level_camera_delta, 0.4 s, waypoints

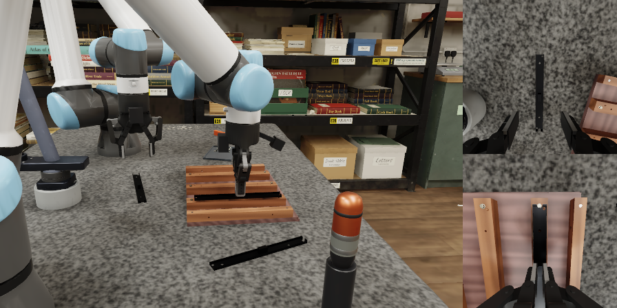R 25 315 775, -1 100 -1, 12 -1 -99, 7. L -241 274 899, 0 100 -1, 95 0 32, 62. Camera 379, 0 30 95, 100 -1 0

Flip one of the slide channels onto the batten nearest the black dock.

R500505500500500500493 L500500500500500500499
